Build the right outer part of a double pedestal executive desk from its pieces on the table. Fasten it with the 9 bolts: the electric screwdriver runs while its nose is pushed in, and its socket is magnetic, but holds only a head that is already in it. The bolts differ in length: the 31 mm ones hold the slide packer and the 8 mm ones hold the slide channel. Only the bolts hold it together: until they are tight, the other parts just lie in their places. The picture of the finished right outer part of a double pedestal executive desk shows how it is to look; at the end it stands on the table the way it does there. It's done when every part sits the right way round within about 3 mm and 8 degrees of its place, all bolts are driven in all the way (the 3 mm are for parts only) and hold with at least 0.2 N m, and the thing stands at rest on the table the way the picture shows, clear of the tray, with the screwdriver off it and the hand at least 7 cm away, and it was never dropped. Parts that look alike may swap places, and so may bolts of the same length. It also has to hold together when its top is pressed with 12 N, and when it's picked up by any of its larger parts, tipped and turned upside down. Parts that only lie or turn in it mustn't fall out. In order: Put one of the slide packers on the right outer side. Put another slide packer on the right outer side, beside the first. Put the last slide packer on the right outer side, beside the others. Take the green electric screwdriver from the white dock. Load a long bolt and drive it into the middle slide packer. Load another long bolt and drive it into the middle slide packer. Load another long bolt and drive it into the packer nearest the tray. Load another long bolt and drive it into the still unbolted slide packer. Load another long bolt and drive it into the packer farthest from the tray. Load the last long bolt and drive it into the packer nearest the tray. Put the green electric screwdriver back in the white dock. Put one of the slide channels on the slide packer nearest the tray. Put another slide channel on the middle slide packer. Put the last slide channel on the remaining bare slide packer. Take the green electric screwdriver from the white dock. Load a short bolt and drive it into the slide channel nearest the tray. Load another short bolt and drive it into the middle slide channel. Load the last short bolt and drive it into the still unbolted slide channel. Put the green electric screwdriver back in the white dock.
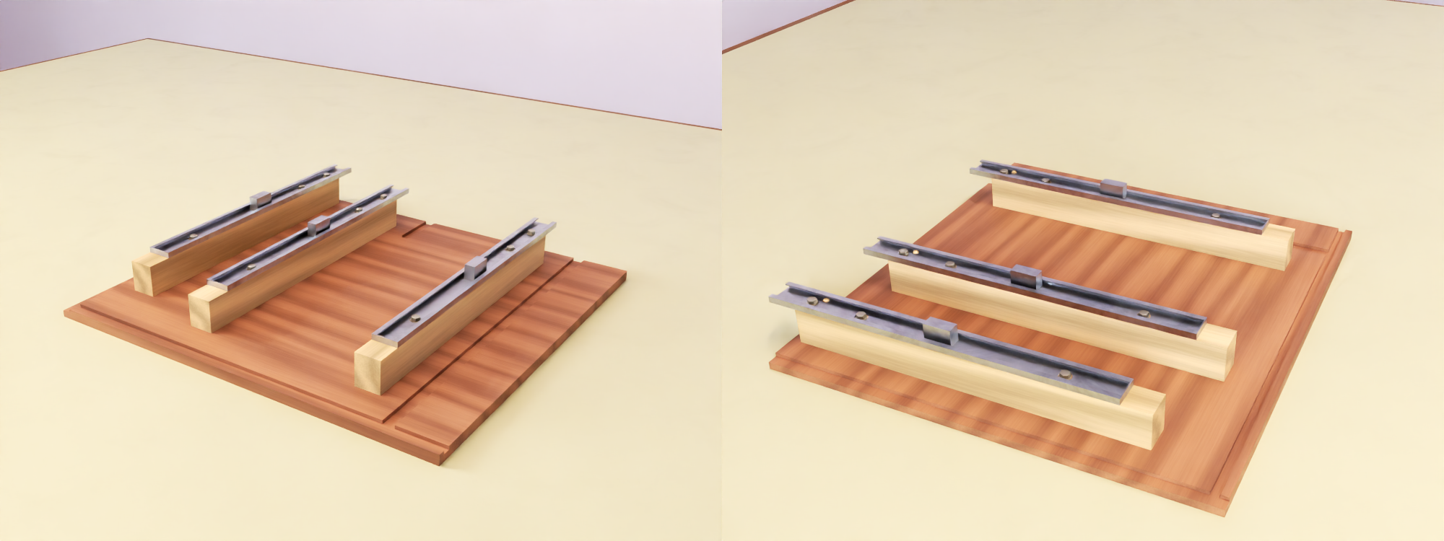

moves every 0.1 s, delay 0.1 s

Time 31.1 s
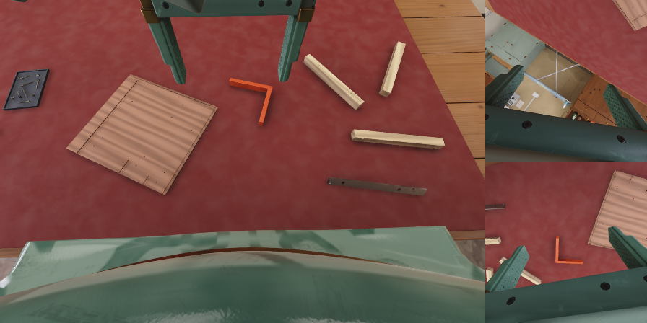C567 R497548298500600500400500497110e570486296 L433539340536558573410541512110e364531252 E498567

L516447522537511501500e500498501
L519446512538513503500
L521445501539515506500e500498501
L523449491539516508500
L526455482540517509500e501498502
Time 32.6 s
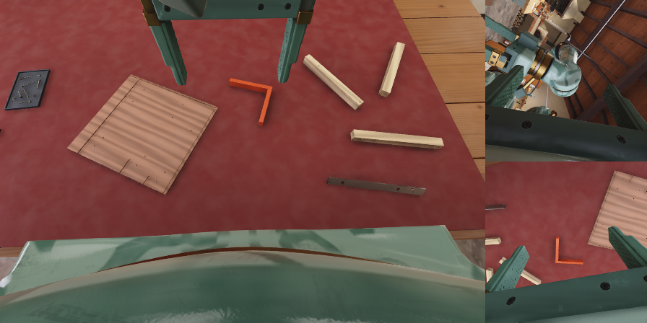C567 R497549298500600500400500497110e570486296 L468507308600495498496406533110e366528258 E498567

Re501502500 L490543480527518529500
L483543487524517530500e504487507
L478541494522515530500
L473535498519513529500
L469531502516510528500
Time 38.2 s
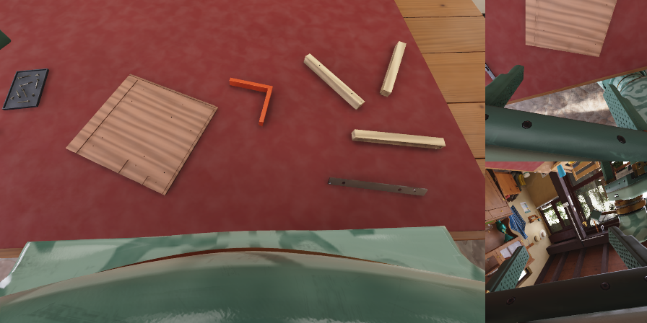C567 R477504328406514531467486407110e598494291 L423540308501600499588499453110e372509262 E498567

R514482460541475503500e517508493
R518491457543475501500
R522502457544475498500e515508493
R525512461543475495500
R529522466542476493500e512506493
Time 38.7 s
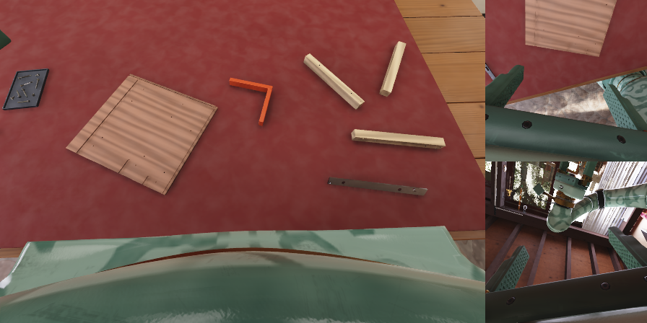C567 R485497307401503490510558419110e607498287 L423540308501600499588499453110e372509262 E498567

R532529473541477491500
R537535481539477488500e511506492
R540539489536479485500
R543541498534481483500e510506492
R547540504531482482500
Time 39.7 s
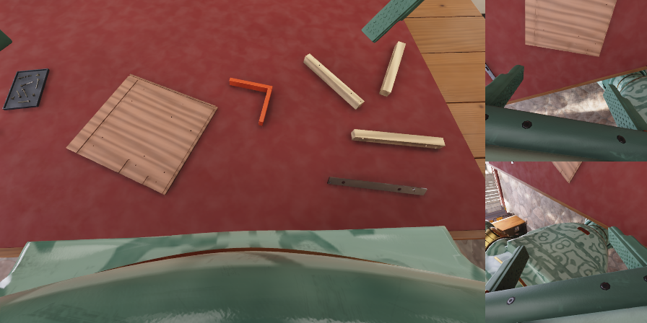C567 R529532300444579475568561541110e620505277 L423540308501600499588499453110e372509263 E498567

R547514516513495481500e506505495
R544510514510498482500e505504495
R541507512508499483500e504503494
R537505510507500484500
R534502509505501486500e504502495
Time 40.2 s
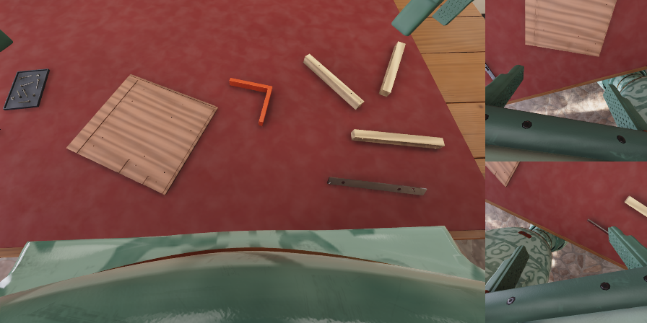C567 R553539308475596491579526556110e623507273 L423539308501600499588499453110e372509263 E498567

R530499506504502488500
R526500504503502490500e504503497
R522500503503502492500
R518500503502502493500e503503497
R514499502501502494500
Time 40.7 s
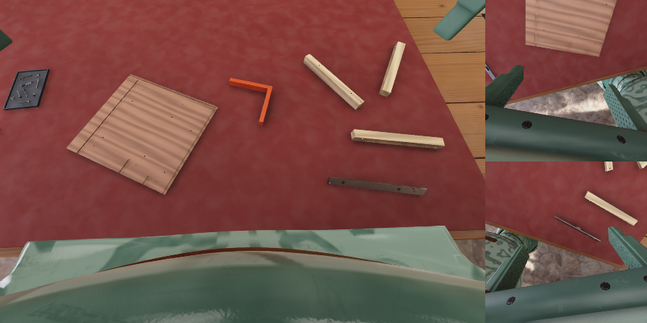C567 R568540311493600498584507555110e626509270 L423540308501600499588499453110e372509263 E498567

R510498501501502496500
R506499500
R503500499
R501500499500500499500
R500499500
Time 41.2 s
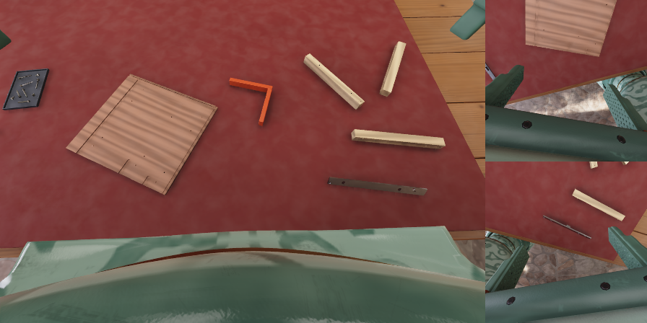C567 R573540312499600500585501553110e626508269 L423540308501600499588499453110e372509263 E498567

hold
hold
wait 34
E504497
E523483
E550463
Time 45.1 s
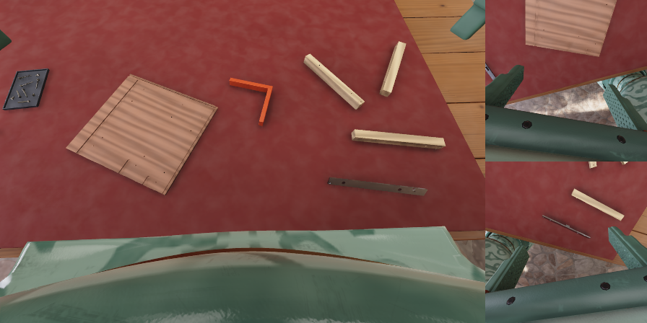C567 R573539312500600500585500552110e626508269 L423540308501600499588499453110e372509263 E498567

E570448
E570448
E549464
hold
hold
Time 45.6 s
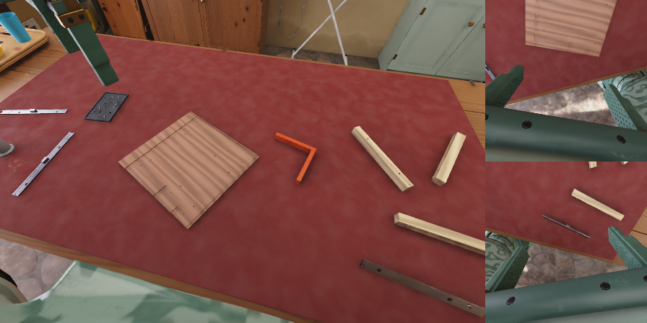C555 R591543286500600500596500528110e631511230 L445543322500600499572499431110e384512292 E514555

hold
hold
hold
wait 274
B494500500
B481500500
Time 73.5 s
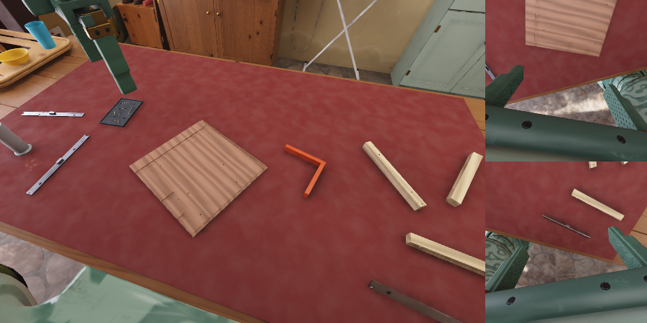C553 R594544280500600500598500522110e630512222 L451544325500600499568499427110e388513298 E517553

B466500500
B454500500
B447500500
B444500499
B445500499
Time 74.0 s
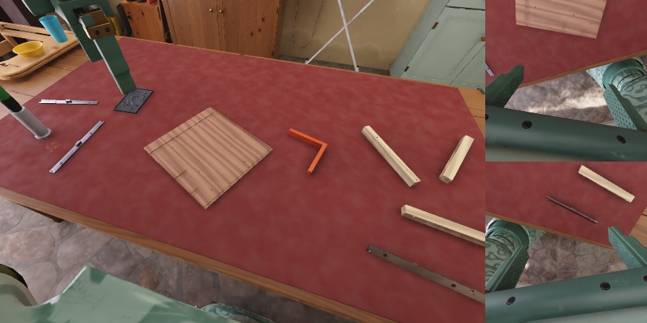C553 R594544280500600500598500522110e631512225 L451544325500600499568499427110e389513301 E517553

B451500500
B462500500
B477500500
hold
hold
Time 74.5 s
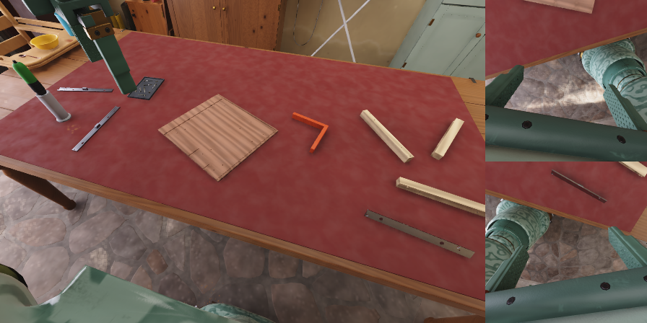C553 R594543280500600500598500522110e631512223 L451544325501600500568499427110e388513300 E517553

hold
hold
hold
hold
hold
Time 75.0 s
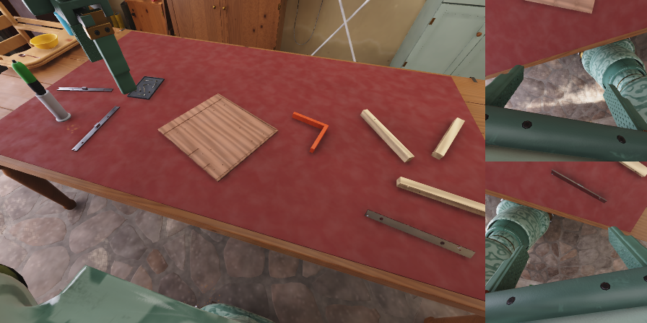C553 R594543280500600500598500522110e630512222 L451544325500600499568499427110e388513299 E517553

hold
hold
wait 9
R500503500 L500503500
R500510501e502513504 L500510501e501513504
R500517501e504524507 L500518501e501524508
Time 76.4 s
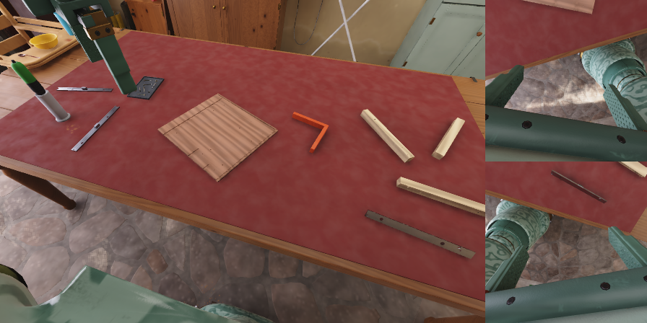C553 R594544280500600500598500522110e630512222 L451544325500600499568499427110e388513299 E517553

R501524502499500500500e505532508 L501524502499500500500e501531509
R501527501e505534508 L501527501e501533509
R500531499e506539508 L500531499e500538510
R499531499e506539508 L499531499e500538510
R499530500e505537507 L500529500e500536509
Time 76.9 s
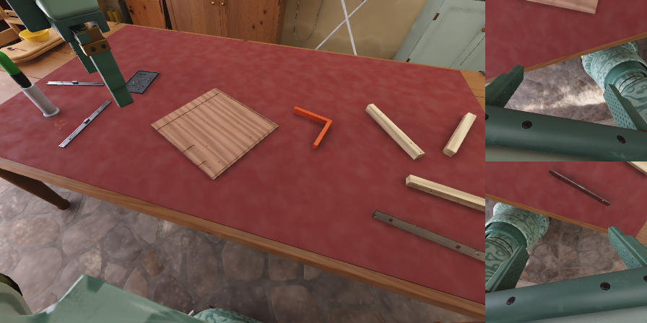C553 R593547276500600499598500522110e632518221 L449547320500600499568499427110e386519298 E517553

R500525499e504532506 L500525499e501532508
R500519498e504527505 L499520498e500526507
R499512498 L499512497
R499504498501500500500e501509501 Le500508502
R499500497501500500500 L499499498501500500500
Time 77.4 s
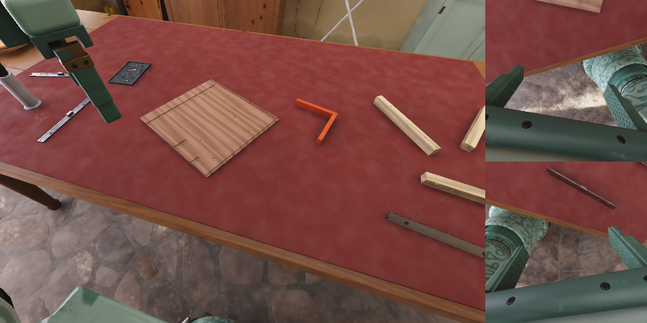C553 R590547269500600499598500522110e632522218 L447547314500600499568499427110e384522296 E517553

L500500499
hold
hold
hold
R500500500
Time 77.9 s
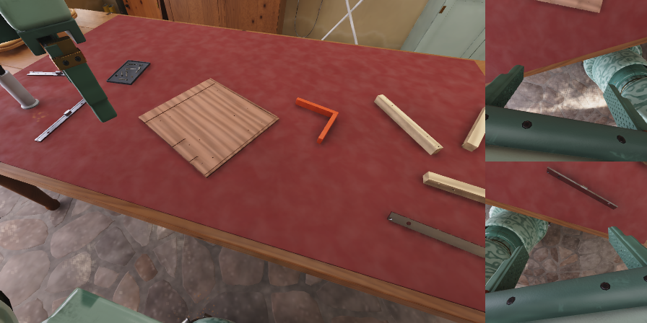C553 R590546268500600500598500522110e632521218 L447546313500600500568499427110e384521296 E517553

hold
hold
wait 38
R501500501500499500500
R502503504500497500500
R505508510500494500460
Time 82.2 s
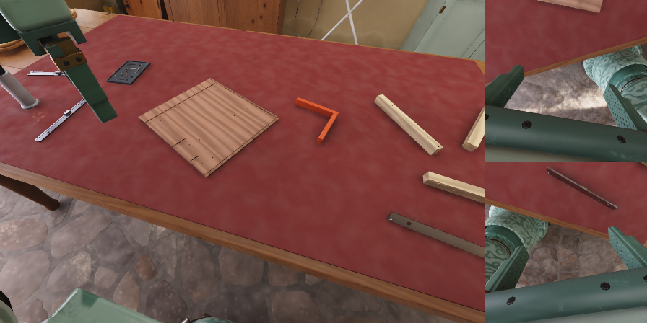C553 R590546269500600500597500523110e632521218 L447546313500600499568499427110e384521296 E517553

R510515519500489500460
R515521528500484500460
R520528536500478500476
R523532541501475500500
R523533542501474500500
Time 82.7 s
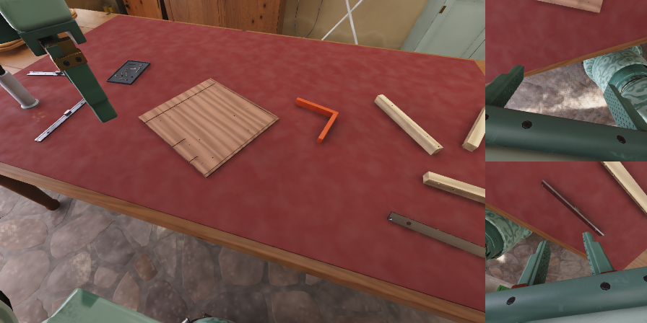C553 R598557283500600499587501550046e632524222 L447546313500600499568499427110e384521296 E517553

R522532541501475500500
R522531539501475500500
R522532539501475500500
R522533541502475499500
R521533541502475499500
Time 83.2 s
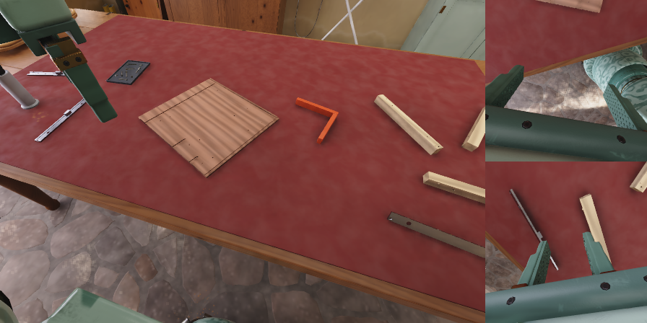C553 R610575304499600498555502584046e629528234 L447546313500600499568499427110e384521296 E517553

R518529535501478500500
R514523529501482500500
R510514519502488499500
R506507511502493499500
R503503504
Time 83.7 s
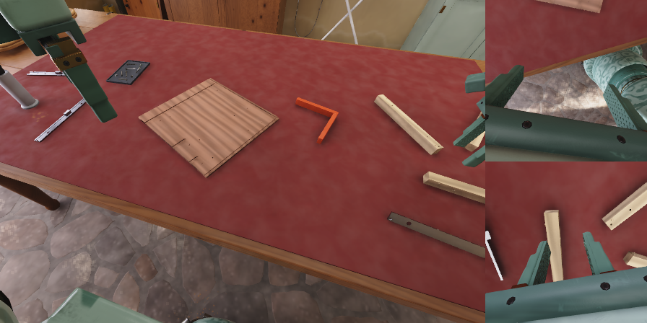C553 R618587319500600499525501597046e624533247 L447546313500600499568499427110e384521295 E517553

hold
hold
R499498500500500500500
hold
hold
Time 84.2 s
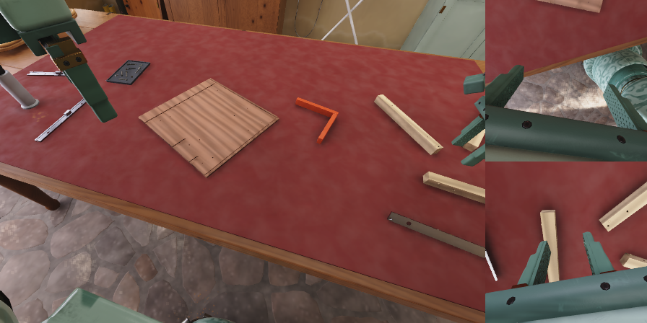C553 R618588320500600500524500597046e623533248 L447546313500600499568499427110e384521296 E517553

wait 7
B500500499
B503500490
B508501473
B512501457
B514501448
B515501445
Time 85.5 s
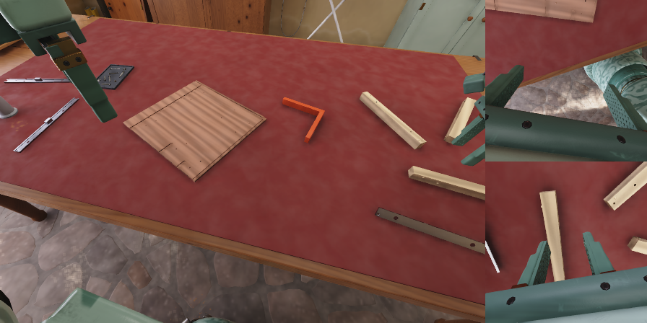C553 R618588320500600500524500597046e623533248 L447546313500600499568499427110e384521295 E517553

B513501453
B510501466
B505500485
hold
hold
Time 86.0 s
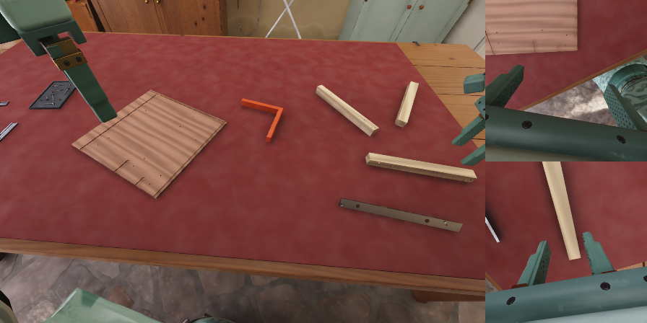C553 R618588320500600500524500597046e623533248 L447546313500600499568499427110e384521295 E517553

hold
hold
hold
hold
hold
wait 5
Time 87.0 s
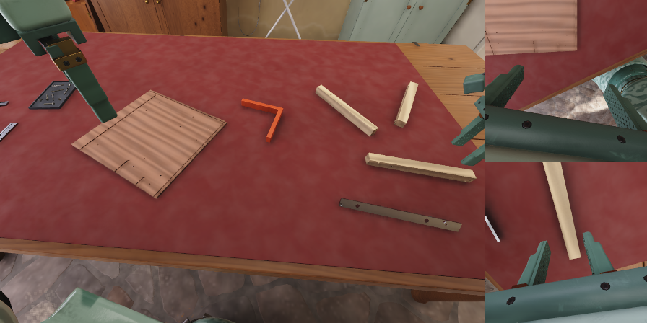C553 R618587320500600500524500597046e623533248 L447546313500600499568499427110e384521296 E517553

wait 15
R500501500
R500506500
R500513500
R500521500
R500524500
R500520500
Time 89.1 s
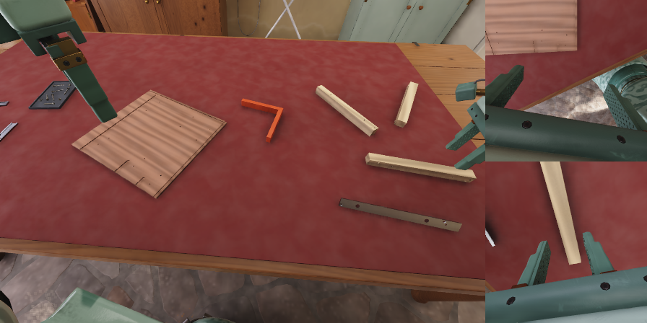C553 R618593321500600499524501597046e623536248 L447546313500600499568499427110e384521296 E517553

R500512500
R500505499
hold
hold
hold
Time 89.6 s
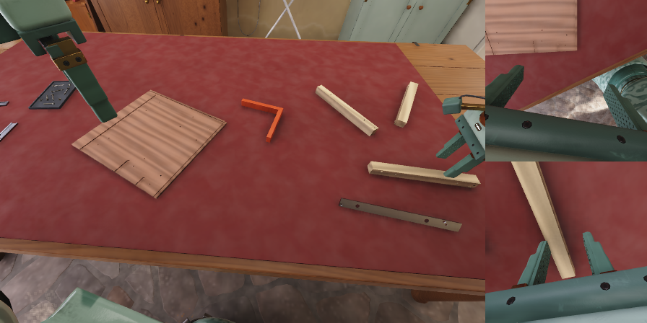C553 R618599321500600500524500597046e623539249 L447546313500600499568499427110e384521296 E517553

hold
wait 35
R500499498500499500500
R500499495500498500500
R499499489500495500500
R499499480500492500500
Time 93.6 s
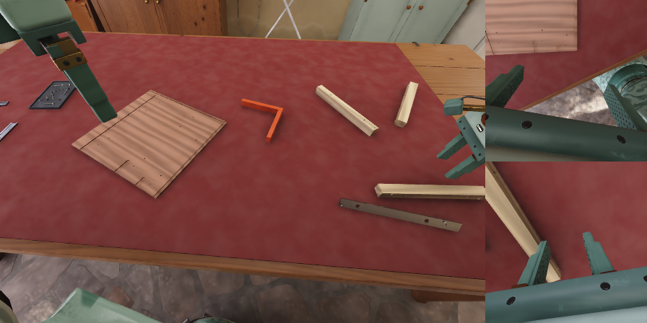C553 R618599319500600500521500598046e623539248 L447546313500600499568499427110e384521295 E517553

R499499475500490500500
R499499474500490500500
R499500478500491500500
R499500485500494500500
R499500491
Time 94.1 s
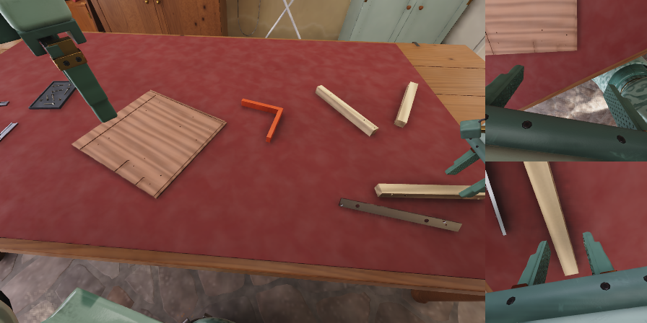C553 R618599308500600500505500600046e629538237 L447546313500600499568499427110e384521296 E517553

R500499496499499501500
hold
R500500500500500500500
hold
hold
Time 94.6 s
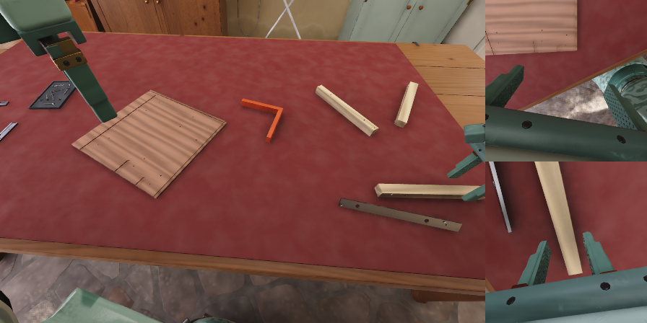C553 R618599306500600500503500600046e629538235 L447546313500600499568499427110e384521296 E517553

R499499499
hold
hold
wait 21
R501500500 L505501499500499499500
R501502500 L511502499499498497460
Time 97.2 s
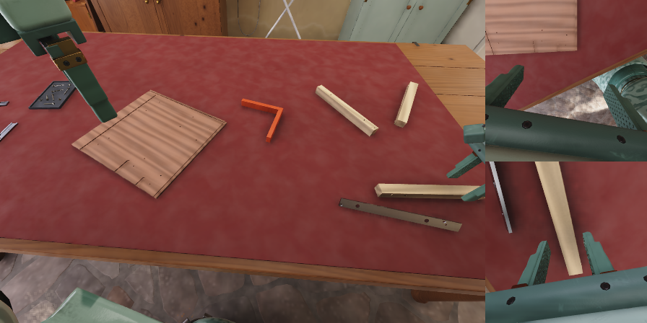C553 R618599306500600500503500600046e630538235 L447546313500600499568499427110e384521296 E517553

R501506500 L525506499498496494460
R501510500 L539509498497494492460
R502513500 L550512497496493490470
R501513500 L556512497495492488500
R500509500 L558513497495491487500
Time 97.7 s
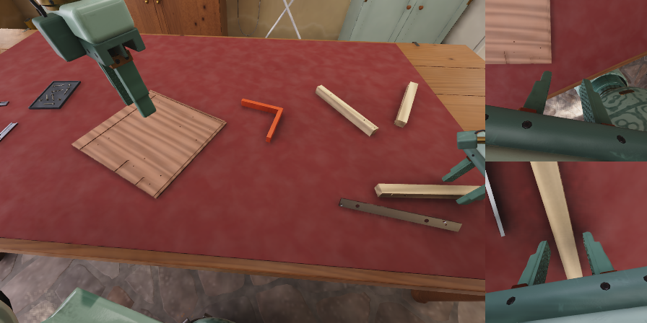C553 R618604306500600500503500600046e629540235 L466550312513599495574487434040e392526304 E517553

R500504500500500500460 L558513497494491487500
R500502499500500500460 L558513498494491487500
R499500499500500500471 L558513498494492487500
R499498499 L559513498493492487500
R499495499 L562513497492491486500
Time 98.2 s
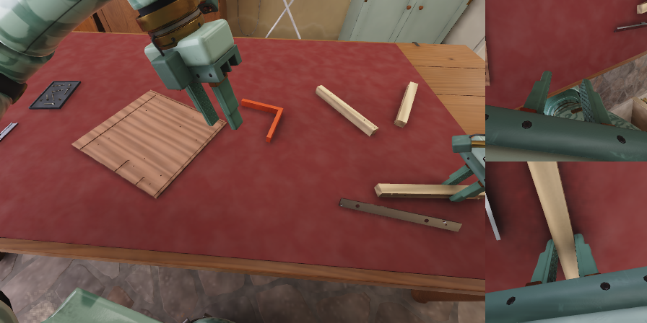C553 R618606306500600500503500600024e629541235 L497558311536593488578463449040e411538316 E517553

R499487499 L561513498492491486500
R498479499 L559513498492492487500
R497470499500501501500 L558513498492492488500
R495465498500503502500 L557512499492492489500
R489468497501509504500 L553512499493493490500
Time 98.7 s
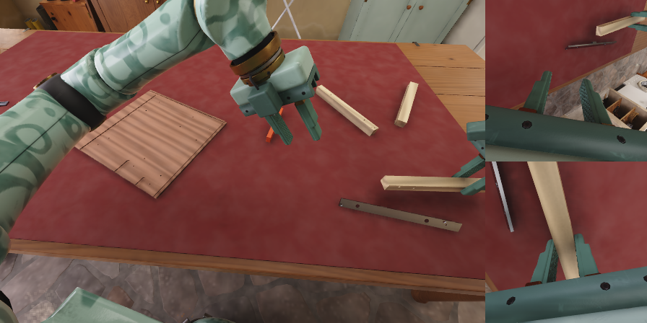C553 R617596306499600500504500600024e630537235 L529565310557580481574440469040e432554320 E517553

R481476496501515506500 L547514497494495491500e533527492
R473486494501520509500 L538515496496496493500
R468492493500524511500 L528515496
R465495492499527512500 L518512496500499498500
R464496492499527513500 L509507497
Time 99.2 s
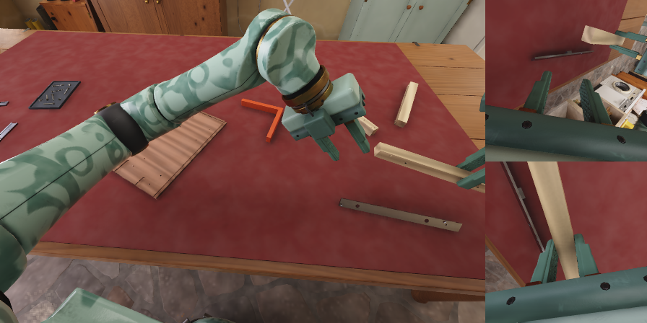C553 R604586303486599504538502592024e631536232 L549573308566572478568430479040e448565316 E517553

R462496492498527514500 L503503499
R461496490496528515500 L501501499
R462495490495528515500
R463495491494527515500
R463494492493526516500
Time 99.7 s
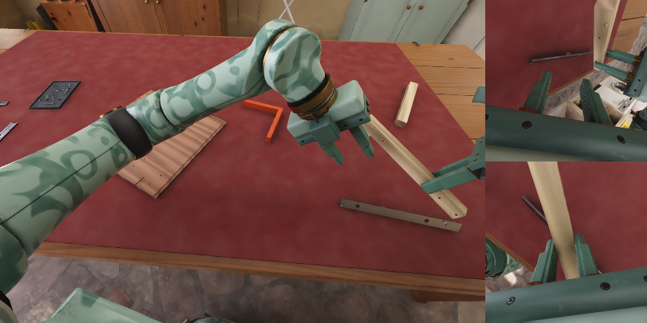C553 R586585299467594510574519565024e632541227 L551574308567571479568430479040e449567316 E517553

R464494493492524516500
R464495493491524516500
R464496493490524516500
R464495492489523516500
R463494492488523517500
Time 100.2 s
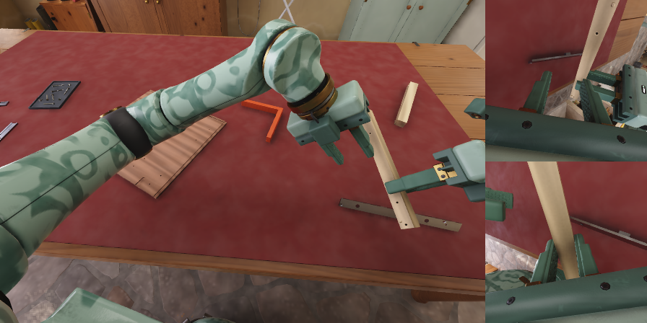C553 R565582295446583516584552517024e632547225 L551574308567571479568430479040e449567316 E517553

R465494492488521516500
R471495494489517514500
R480497496492511510500
R488497497496506506500
R494498498498503503500
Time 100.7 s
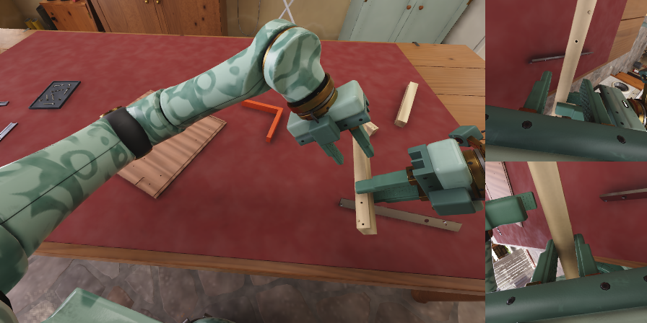C553 R551580292434572520569570481024e631552225 L551574308567571479568430479040e449567316 E517553

hold
hold
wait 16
L500500499
L501502498
L504505496500499499500
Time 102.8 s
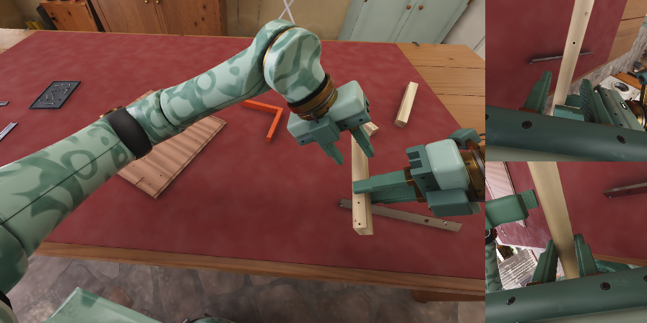C553 R550580292433571521568570479024e631553225 L551575307567571479568430479040e449567316 E517553

L507508494
L509509494500500499500
L508508496
L506506497
L504504498
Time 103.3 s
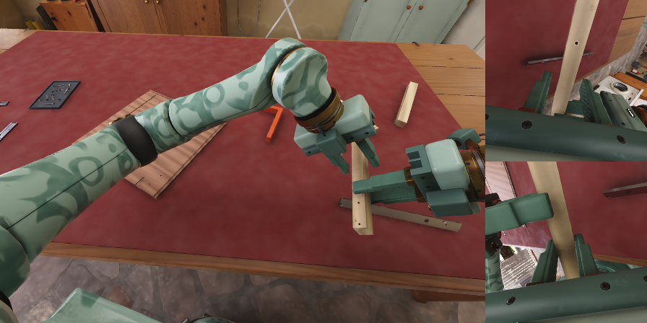C553 R550580292433571521568570479024e631553225 L555579305568570479567429480040e451570314 E517553

hold
hold
L500499500500500500460
hold
hold
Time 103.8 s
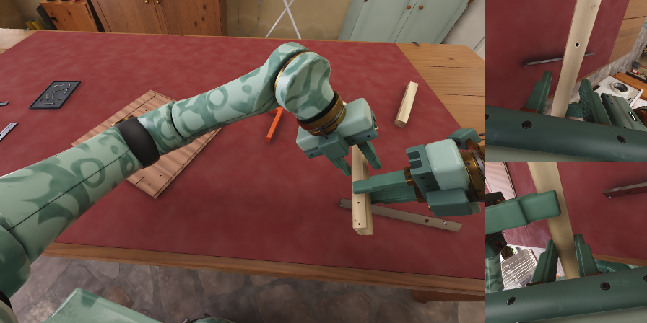C553 R550580292433571521568570479024e631553225 L556580305568570479567429480023e452570314 E517553

hold
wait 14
R500500500500500500522
hold
hold
L499500499
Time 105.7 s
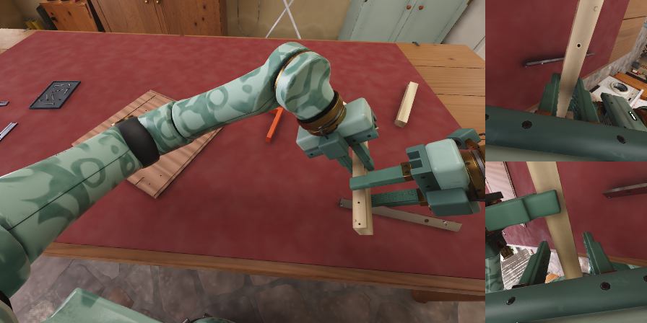C553 R550580292433571520568571479046e631553225 L556580305568570479567429480018e452570314 E517553

hold
R501497499
R504494498
R511487496 L498499501
R518480494 L495499503501500501500
R524475491501499497500 L487499509503501503500
R527473488501497494500 L478501517504503505500
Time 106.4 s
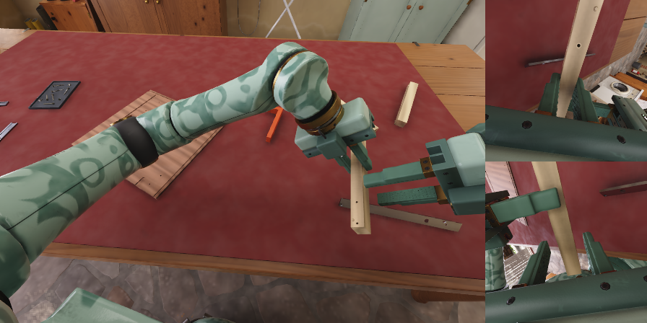C553 R554575291433571521568571479046e632550221 L555580306568571479567429479018e452570314 E517553

R528473485501494488500 L468503525505504507500
R529474482501491482500 L461504531506504509500
R531475479501487476500 L455504536507505510500
R533475476500485473500 L452503538508506511500
R534474476498484472500 L451504538508507511500
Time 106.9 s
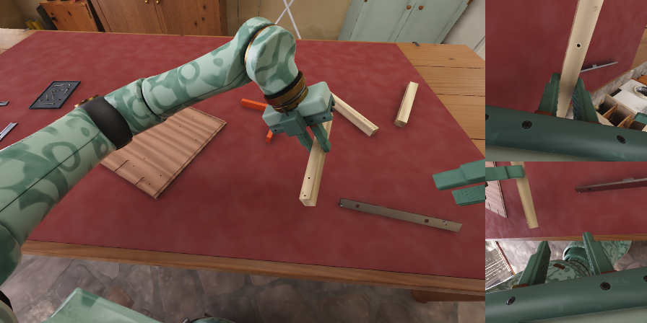C553 R570561282451586515585551491046e634539217 L537582320556581483574441468018e439561318 E517553

R534474476497483473500 L452504537507507511500
R530477478496484476500 L453504536506506511500
R526480480496487479500 L454502535506506511500
R519485486496490484500 L452501536507506512500
R512490492497493490500 L450502537507507512500
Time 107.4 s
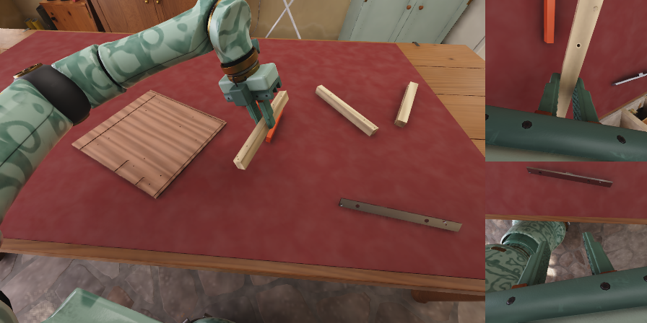C553 R587548270490599503598509516046e633526218 L512584340538592488579461452018e426549320 E517553

R506495496498496494500 L450503537506507512500
L453503534505507512500
L454501534505507512500
L454500535505507512500
L456500534505506511500
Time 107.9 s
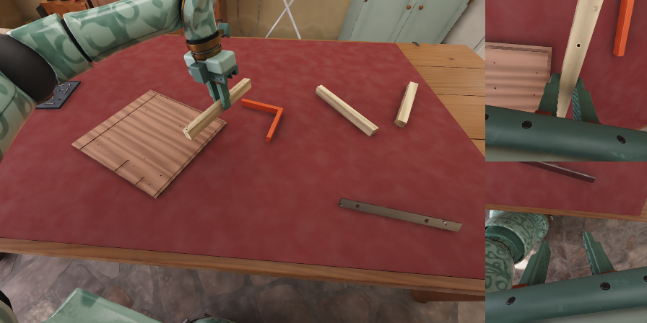C553 R590546268500600500598500522046e632522218 L486585359517598494577483439018e420539319 E517553

L461501530505506510500
L471500522503504508500
L481500514502503506500
L491500507
hold
